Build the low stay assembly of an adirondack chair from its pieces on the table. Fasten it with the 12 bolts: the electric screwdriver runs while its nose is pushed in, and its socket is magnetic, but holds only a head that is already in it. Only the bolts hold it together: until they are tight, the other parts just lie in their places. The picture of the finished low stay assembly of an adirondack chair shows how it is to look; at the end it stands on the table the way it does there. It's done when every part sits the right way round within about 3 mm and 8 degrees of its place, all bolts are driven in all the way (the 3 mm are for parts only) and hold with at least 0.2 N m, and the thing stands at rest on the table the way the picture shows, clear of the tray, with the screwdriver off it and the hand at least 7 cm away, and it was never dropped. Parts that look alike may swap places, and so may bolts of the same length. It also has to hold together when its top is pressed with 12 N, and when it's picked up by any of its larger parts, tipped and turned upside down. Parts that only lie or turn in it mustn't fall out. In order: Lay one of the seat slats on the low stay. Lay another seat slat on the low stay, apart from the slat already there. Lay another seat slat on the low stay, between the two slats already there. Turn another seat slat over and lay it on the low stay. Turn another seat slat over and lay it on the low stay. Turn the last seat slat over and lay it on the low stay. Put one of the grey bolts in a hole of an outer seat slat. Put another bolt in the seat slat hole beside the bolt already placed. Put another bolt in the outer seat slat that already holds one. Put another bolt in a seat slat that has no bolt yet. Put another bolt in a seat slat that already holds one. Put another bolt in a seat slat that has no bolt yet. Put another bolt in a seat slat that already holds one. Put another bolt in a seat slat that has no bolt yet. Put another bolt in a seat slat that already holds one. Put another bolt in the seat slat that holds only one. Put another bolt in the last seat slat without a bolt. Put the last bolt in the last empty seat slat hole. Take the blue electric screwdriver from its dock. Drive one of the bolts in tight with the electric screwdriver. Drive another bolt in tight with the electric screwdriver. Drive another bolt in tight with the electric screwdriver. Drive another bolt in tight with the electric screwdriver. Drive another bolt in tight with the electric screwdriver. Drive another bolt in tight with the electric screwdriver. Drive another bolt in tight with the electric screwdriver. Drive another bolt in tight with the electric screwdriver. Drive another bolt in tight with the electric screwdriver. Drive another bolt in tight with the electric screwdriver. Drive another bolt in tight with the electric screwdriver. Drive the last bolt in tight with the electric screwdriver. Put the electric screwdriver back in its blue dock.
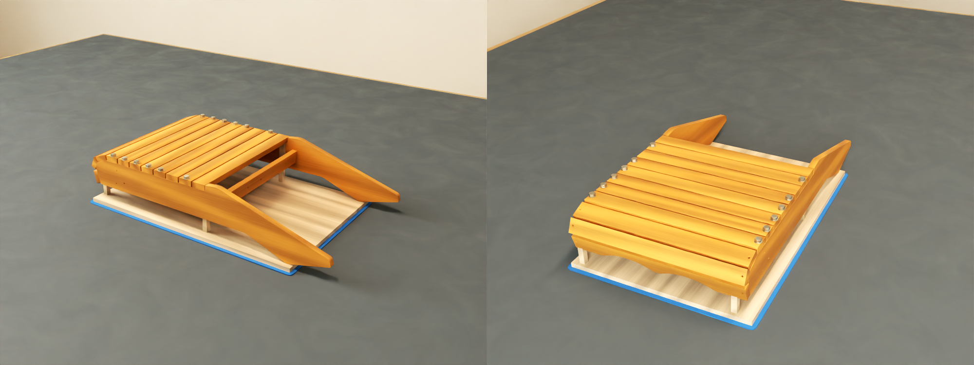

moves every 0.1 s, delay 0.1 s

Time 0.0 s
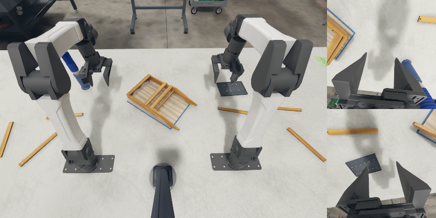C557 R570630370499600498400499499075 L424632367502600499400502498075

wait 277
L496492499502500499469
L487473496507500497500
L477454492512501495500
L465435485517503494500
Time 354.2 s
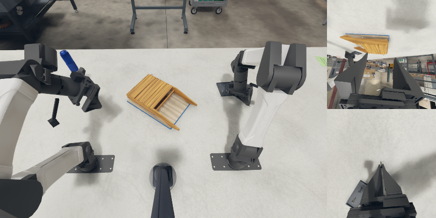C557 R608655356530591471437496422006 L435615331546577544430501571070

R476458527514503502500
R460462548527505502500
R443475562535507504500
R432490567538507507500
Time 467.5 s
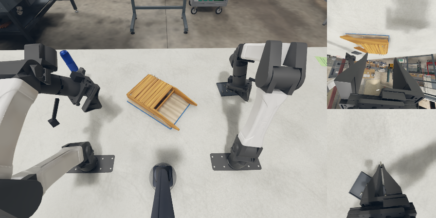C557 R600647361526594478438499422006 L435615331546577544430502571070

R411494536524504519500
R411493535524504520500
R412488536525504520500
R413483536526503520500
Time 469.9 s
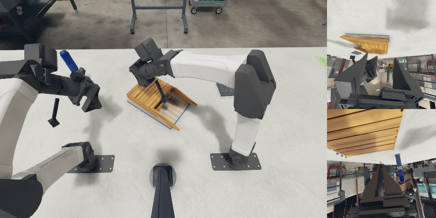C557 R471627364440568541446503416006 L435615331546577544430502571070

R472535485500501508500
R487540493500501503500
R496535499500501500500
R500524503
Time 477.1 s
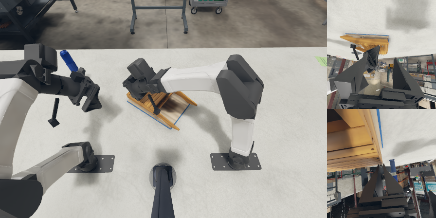C557 R464639359437566540448502415010 L435615331546577544430502571070

hold
hold
hold
hold
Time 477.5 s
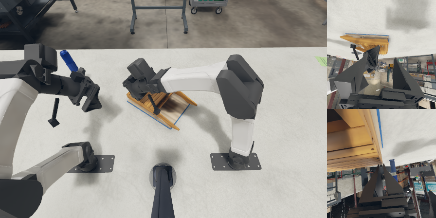C557 R464639359437566540448502415010 L435615331546577544430502571070

R499498501
hold
hold
hold
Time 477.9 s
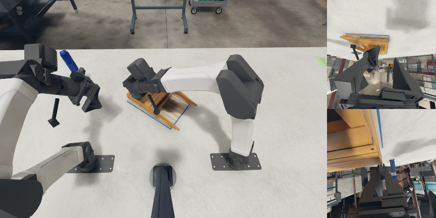C557 R464639359437566540448502415010 L435615331546577544430502571070

hold
hold
hold
hold
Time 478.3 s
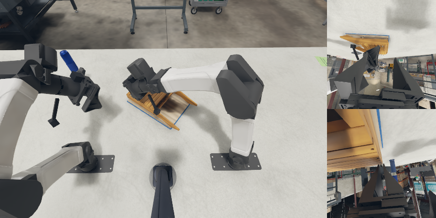C557 R464639359437566540448502415010 L435615331546577544430502571070

hold
hold
hold
hold
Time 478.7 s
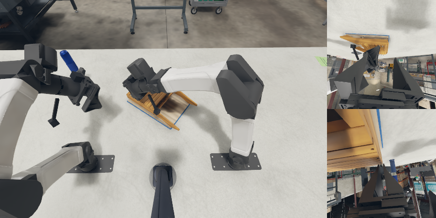C557 R464639359437566540448502415010 L435615331546577544430502571070

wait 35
R500492501
R504470503
R511450507499502501504
R523444516497506501500
R536449529494510500500
R553474541490514497500
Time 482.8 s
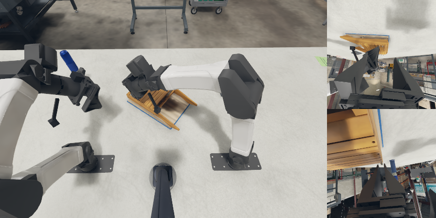C557 R466634361439568540447502416014 L435615331546577544430502571070

R566504546486517493500
R575521544483519491500
R577525538482518490500
R574522532482517491500
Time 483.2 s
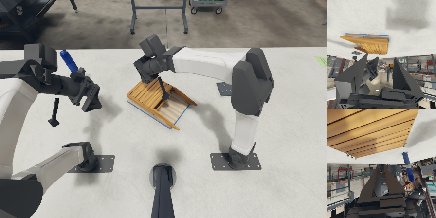C557 R480629374446571545435499424014 L435615331546577544430502571070

R571518528482517492500
R572515524483517492500
R575515519482518491500
R579516514482518489500
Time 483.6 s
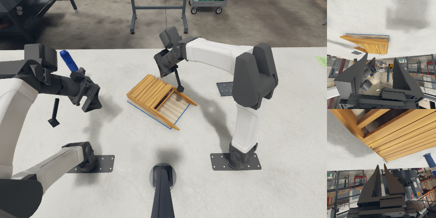C557 R501633386460580544422495437014 L435615331546577544430502571070

R583518508482518488500
R584520502481517488500
R585521497480517488500
R585521491479516488500
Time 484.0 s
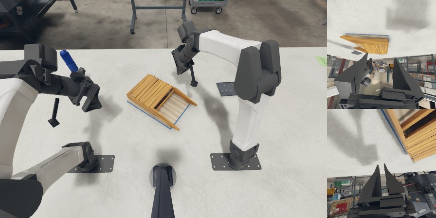C557 R523636391474588539412495453014 L435615331546577544430502571070

R585519487479516489500
R585517482479516489500
R585513478478515490500
R584511476478515492500
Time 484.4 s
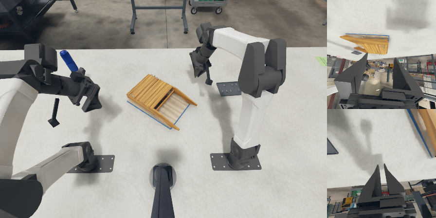C557 R549641389489596525404496472014 L435615331546577544430502571070

R582510474478515493500
R581510470478515495500
R577512467478514496500
R565523470482512497500
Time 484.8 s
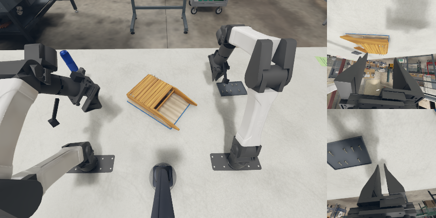C557 R569643385496599511401498488014 L435615331546577544430502571070

R549533477487509498500
R528533489495505499500
R510531497500502500500
R500525502
